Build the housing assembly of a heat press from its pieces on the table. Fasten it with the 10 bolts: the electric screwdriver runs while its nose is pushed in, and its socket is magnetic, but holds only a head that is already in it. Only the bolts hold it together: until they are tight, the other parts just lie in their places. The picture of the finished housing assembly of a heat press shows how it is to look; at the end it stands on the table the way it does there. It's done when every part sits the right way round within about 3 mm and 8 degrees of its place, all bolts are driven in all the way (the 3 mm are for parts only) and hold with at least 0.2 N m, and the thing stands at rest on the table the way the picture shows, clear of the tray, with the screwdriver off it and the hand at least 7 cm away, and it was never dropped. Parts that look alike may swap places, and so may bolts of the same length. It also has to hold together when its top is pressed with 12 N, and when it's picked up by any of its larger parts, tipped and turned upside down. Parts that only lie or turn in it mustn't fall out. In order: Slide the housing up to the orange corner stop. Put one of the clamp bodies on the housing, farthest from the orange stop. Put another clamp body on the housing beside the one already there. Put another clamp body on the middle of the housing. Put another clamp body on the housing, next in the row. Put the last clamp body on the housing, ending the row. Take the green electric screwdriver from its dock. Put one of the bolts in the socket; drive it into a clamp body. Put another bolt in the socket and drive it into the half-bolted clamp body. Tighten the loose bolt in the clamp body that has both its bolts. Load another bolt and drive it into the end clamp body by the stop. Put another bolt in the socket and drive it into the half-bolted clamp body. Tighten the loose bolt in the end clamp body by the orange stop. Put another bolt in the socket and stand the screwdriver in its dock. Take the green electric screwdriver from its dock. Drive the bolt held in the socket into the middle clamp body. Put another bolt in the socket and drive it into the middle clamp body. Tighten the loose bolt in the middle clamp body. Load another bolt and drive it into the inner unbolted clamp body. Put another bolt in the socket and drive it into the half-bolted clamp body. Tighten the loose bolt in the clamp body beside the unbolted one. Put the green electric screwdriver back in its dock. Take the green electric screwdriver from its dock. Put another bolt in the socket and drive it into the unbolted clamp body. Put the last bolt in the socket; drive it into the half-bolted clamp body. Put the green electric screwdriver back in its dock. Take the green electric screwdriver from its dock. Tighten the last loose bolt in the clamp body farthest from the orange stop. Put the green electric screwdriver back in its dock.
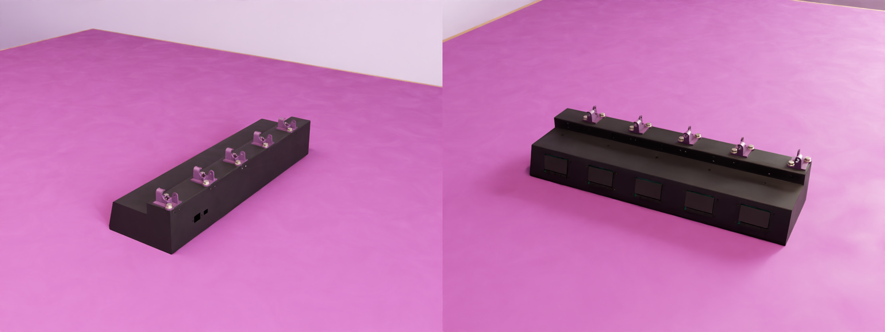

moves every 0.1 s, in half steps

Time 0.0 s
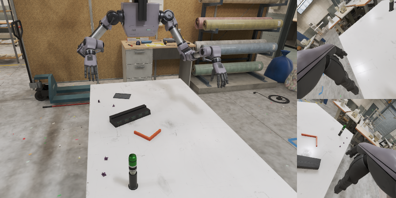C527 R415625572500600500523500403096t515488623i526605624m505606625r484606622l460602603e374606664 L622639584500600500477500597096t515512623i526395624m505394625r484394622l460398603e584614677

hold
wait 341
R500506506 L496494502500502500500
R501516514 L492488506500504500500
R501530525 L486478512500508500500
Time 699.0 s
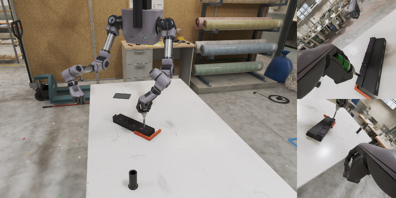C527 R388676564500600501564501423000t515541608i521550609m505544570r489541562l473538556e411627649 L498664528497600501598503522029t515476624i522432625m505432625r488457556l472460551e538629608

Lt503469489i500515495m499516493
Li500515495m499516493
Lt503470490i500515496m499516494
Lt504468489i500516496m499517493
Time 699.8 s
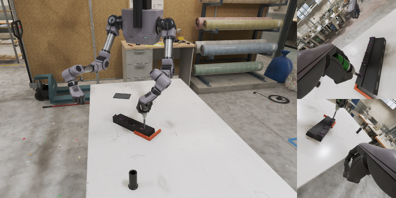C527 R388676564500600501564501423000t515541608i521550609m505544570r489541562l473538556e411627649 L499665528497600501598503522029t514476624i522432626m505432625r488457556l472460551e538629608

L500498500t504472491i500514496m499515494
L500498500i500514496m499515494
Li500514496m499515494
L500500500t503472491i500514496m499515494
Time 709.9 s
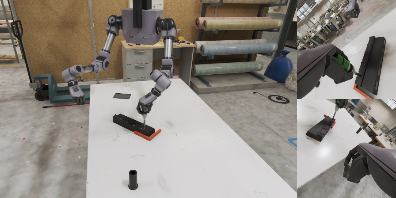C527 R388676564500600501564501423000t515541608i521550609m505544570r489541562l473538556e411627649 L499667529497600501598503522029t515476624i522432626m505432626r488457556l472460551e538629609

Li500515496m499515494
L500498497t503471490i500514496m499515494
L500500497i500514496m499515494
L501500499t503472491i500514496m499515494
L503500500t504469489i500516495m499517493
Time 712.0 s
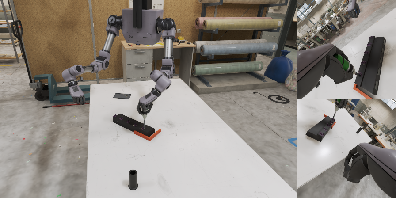C527 R388676564500600501564501423000t515541608i521550609m505544570r489541562l473538556e411627649 L499667529497600501598503522029t515476624i522432625m505432625r488457556l472460551e538630609

Li500514496m499515494
Li500514496m499515494
Li500514496m499515494
Li500514496m499515494
Li500514496m499515494
Li500514496m499515494
Li500514496m499515494
Li500514496m499515494
Li500514496m499515494
Li500514496m499515494
Li500514496m499515494
Li500514496m499515494
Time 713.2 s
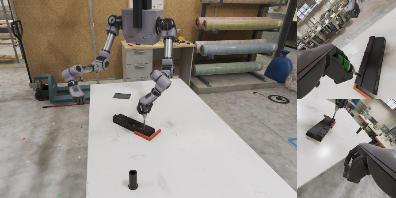C527 R388676564500600501564501423000t515541608i521550609m505544570r489541562l473538556e411627649 L499667529497600501598503522029t515476624i522432625m505432625r488457556l472460551e539630609

Li500514496m499515494
Li500514496m499515494
Li500514496m499515494
Li500514496m499515494
Li500514496m499515494
Li500514496m499515494
Li500514496m499515494
Li500514496m499515494
Li500514496m499515494
Li500514496m499515494
Li500514496m499515494
Li500514496m499515494
Li500514496m499515494
Li500514496m499515494
Li500514496m499515494
Li500514496m499515494
Li500514496m499515494
Li500514496m499515494
L501502499i500514496m499515494
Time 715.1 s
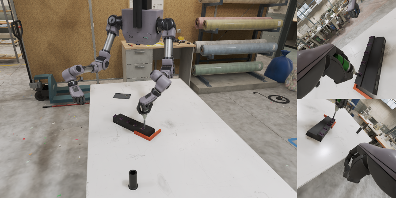C527 R388676564500600501564501423000t515541608i521550609m505544570r489541562l473538556e411627649 L499667529497600501598503522029t515476624i522432625m505432625r488457556l472460551e539630609

L501504499i500514496m499515494
L500506500i500514496m499515494
Lt503470490i500514496m499515494
L500506503i500515496m499515494
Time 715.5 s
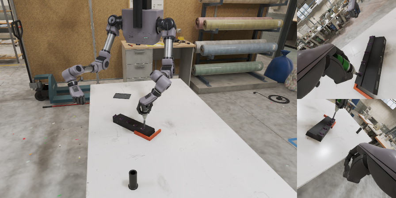C527 R388676564500600501564501423000t515541608i521550609m505544570r489541562l473538556e411627649 L499667528497600501597503522029t515476624i522432625m505432625r488457556l472460551e538629609

L502508504i500515496m499516494
Li500515496m499516494
Li500515496m499515494
Li500514496m499515494
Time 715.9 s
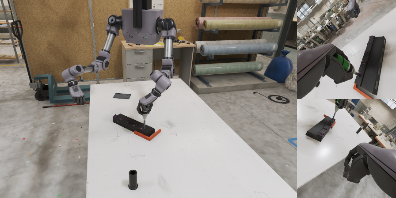C527 R388676564500600501564501423000t515541608i521550609m505544570r489541562l473538556e411627649 L499667529497600500597503522029t515476624i522432625m505432625r488457556l472460551e539630609

Li500514496m499515494
Li500514496m499515494
Li500515496m499515494
Li500515496m499515494
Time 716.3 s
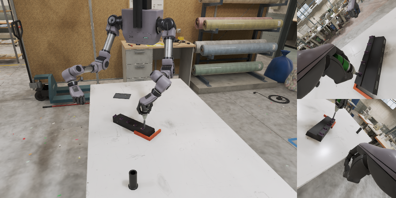C527 R388676564500600501564501423000t515541608i521550609m505544570r489541562l473538556e411627649 L499667529497600500597503522029t515476624i522432625m505432625r488457556l472460551e539630609

Li500515496m499515494
Li500515496m499515494
Li500515496m499515494
Li500514496m499515494
Li500514496m499515494
Li500515496m499515494
Li500515496m499515494
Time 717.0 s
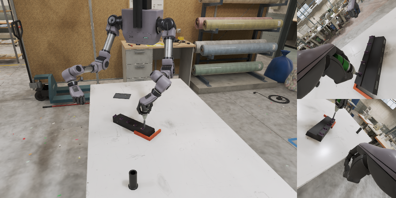C527 R388676564500600501564501423000t515541608i521550609m505544570r489541562l473538556e411627649 L499667529497600500597503522029t515476624i522432625m505432625r488457556l472460551e539630609

Li500515496m499515494
Li500515496m499515494
Li500515496m499515494
Li500514496m499515494
Li500514496m499515494
Li500515496m499515494
Li500515496m499515494
Li500515496m499515494
Li500515496m499515494
Li500515496m499515494
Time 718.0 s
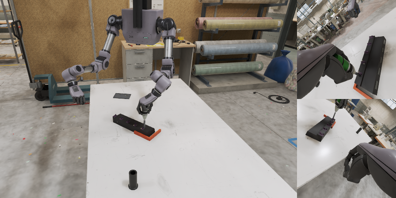C527 R388676564500600501564501423000t515541608i521550609m505544570r489541562l473538556e411627649 L499667529497600501597503522029t515476624i522432625m505432625r488457556l472460551e539630609

Li500515496m499515494
Li500514496m499515494
Li500514496m499515494
Li500515496m499515494
Li500515496m499515494
Li500515496m499515494
Li500515496m499515494
Li500515496m499515494
Li500515496m499515494
Li500514496m499515494
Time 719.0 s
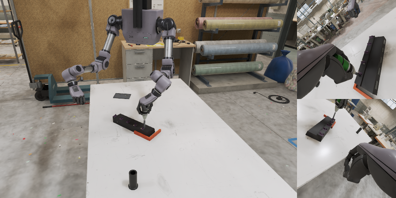C527 R388676564500600501564501423000t515541608i521550609m505544570r489541562l473538556e411627649 L499667529497600500597503522029t515476624i522432625m505432625r488457556l472460551e539630609

Li500514496m499515494
Li500515496m499515494
Li500515496m499515494
Li500515496m499515494
Li500515496m499515494
Li500515496m499515494
Li500515496m499515494
L500508503t502470490i500514496m499515494
Li500514496m499515494
L500508503i500515496m499515494
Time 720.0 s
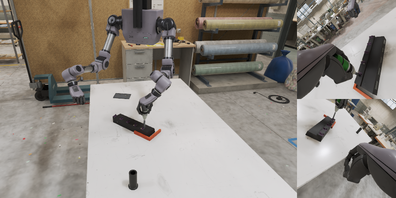C527 R388676564500600501564501423000t515541608i521550609m505544570r489541562l473538556e411627649 L499668529497600500597503522029t514476624i522432625m505432625r488457556l472460551e539630609

Li500515496m499515494
Lt504470490i500515496m499516494
Li500514496m499515494
Li500514496m499515494
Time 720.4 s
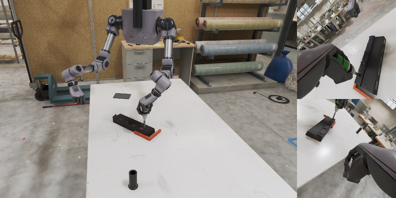C527 R388676564500600501564501423000t515541608i521550609m505544570r489541562l473538556e411627649 L499668529497600501597503522029t514476624i522432625m505432625r488457556l472460551e539630609

Li500515496m499515494
Lt503469489i500515496m499516494
Li500515496m499516494
Lt504468488i500516495m499516493
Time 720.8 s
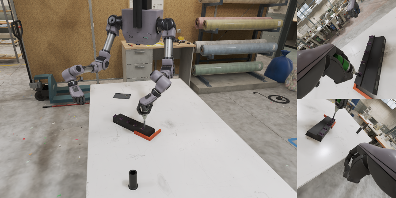C527 R388676564500600501564501423000t515541608i521550609m505544570r489541562l473538556e411627649 L499668529497600500597503522029t514476624i522432625m505432625r488457556l472460551e539630609

L501506501t504466487i500516495m499517493
Li500517495m499517493
Lt504465487i500517495m499518493
Lt504465486i500517495m499518493
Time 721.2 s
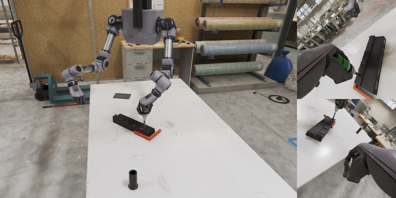C527 R388676564500600501564501423000t515541608i521550609m505544570r489541562l473538556e411627649 L499668529497600501597503522029t514476624i522432625m505432625r488457556l472460551e539630609

Lt504466487i500517495m499517493
Li500516495m499517493
Lt504468488i500516495m499517493
Li500515496m499516494
Lt504468489i500515496m499516494
Li500515496m499516494
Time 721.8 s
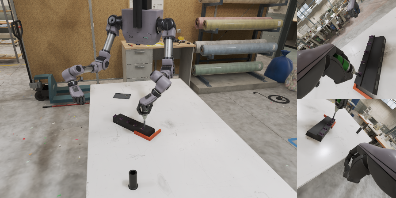C527 R388676564500600501564501423000t515541608i521550609m505544570r489541562l473538556e411627649 L499668529497600501598503522029t514476624i522432625m505432625r488457556l472460551e539630609

Li500515496m499516494
Lt504469489i500515496m499516494
Li500515496m499516494
L500506503i500515496m499516494
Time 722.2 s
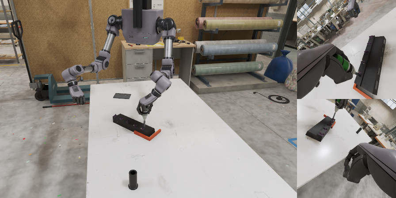C527 R388676564500600501564501423000t515541608i521550609m505544570r489541562l473538556e411627649 L499668528497600501598503522029t514476624i522432625m505432625r488457556l472460551e539630609

L500510503i500515496m499516494
L500512503i500515496m499515494
L501512501i500515496m499515494
L500512503t504468488i500516495m499516493
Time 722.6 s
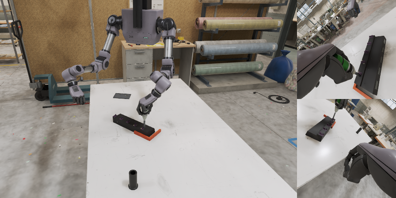C527 R388676564500600501564501423000t515541608i521550609m505544570r489541562l473538556e411627649 L499669528497600500598503522029t515476624i522432625m505432625r488457556l472460551e538630609

L500514503t504466487i500517495m499517493
Lt504465487i500517495m499518493
Lt504463485i500518494m499519492
Li500519494m499519492
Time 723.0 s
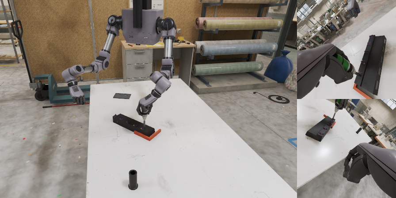C527 R388676564500600501564501423000t515541608i521550609m505544570r489541562l473538556e411627649 L499669528497600500597503522029t519475624i522431625m505433625r488457556l472460551e538630609

Lt499463485i499520494
Lt496461483i499522493
Li499522493m500520491
Lt503462484i499521493
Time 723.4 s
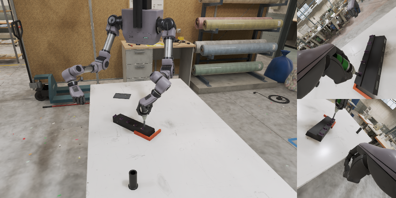C527 R388676564500600501564501423000t515541608i521550609m505544570r489541562l473538556e411627649 L499669528497600500597503522029t514475624i522431625m505431625r488457556l472460551e538630609

Lt505463485i499520494m499521492
Lt505464486i500519494m499520492
Lt504466487i500518495
Li500518495m499519493
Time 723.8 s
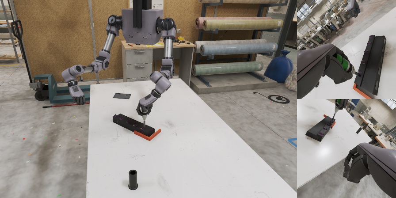C527 R388676564500600501564501423000t515541608i521550609m505544570r489541562l473538556e411627649 L499669528497600500597503522029t514475624i522431625m505431625r488457556l472460551e538630609

Lt504467488i500517495m499518493
Lt504468488i500517495m499518493
Lt504469489i500517495m499518493
Li500517495m499518493
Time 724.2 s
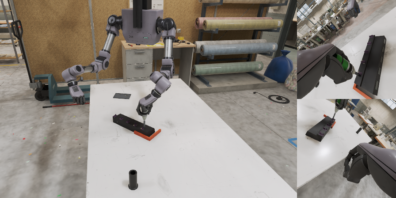C527 R388676564500600501564501423000t515541608i521550609m505544570r489541562l473538556e411627649 L499669528497600500598503522029t514475624i522431625m505431625r488457556l472460551e538630609

Lt504468488i500517495m499518493
Li500517495m499518493
Lt505467488i500518495m499518493
Lt505463485i499520494m499520492
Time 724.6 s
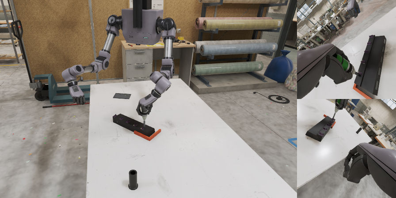C527 R388676564500600501564501423000t515541608i521550609m505544570r489541562l473538556e411627649 L499669528497600500598503522029t514475624i522431625m505431625r488457556l472460551e538630609

Lt505462484i499520493m499521491
L502510504i499520493
L503508503i499520494
L501504501i499520493
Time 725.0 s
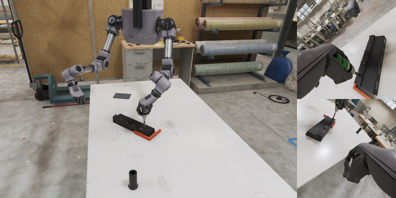C527 R388676564500600501564501423000t515541608i521550609m505544570r489541562l473538556e411627649 L499669528497600500598503522029t514475624i522432625m505432625r488457556l472460551e538630609

L500500500i499521493
L500498500i499520494
L499496499t505463485i499519494m499520492
L503498500500500503500t505464486i500519494
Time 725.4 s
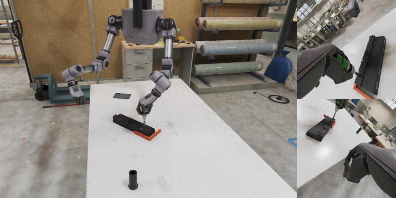C527 R388676564500600501564501423000t515541608i521550609m505544570r489541562l473538556e411627649 L499668528497600501598503522029t514475624i522432625m505432625r488457556l472460551e538629608

L507500501500500506500t505465486i500518494m499519492
L516500501498500511500t505466487i500518495m499519493
L523502502497500521500t505467488i500517495m499518493
L531502504497500527500t504467488i500517495m499518493
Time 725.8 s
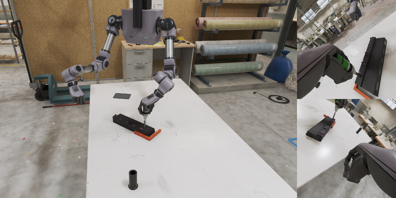C527 R388675564500600501564501423000t515541608i521550609m505544570r489541562l473538556e411627649 L501668528487599500597512522029t515475624i522431625m505432625r488457556l472460551e545630610

L531504504497500527500t503468488i500517495m499517493
L529506504497502527500t503469489i500517495m499517493
L530510503497502527500i500517495m499517493
L528510501497500524500t503467488i500518495m499518493
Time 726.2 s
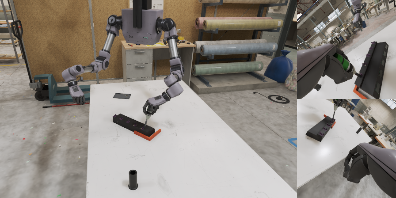C527 R388675564500600501564501423000t515541608i521550609m505544570r489541562l473538556e411627649 L507669529468595498593531520029t515475624i522431625m505432625r488457556l472460551e558629611

L523510502497500521500t503465486i500519494m499519492
L514504502498500514500t503464486i500519494m499519492
L504498501i500519494m499519492
L501490501i500519494m499519492
